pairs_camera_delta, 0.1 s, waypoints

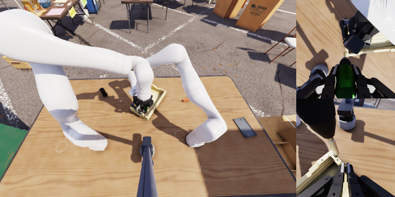R -58 97 810, 15 96 24, -98 18 -12, 5. L -22 59 678, 0 55 84, 62 -65 43, 34. Camera 1573, 0 -54 -84

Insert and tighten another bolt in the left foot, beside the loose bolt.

R: position x=+0 y=+2 z=+1 rotation rx=+0.6 ry=+0.0 rz=+0.3 grip=+3 | L: position x=+1 y=-1 z=+0 grip=-34
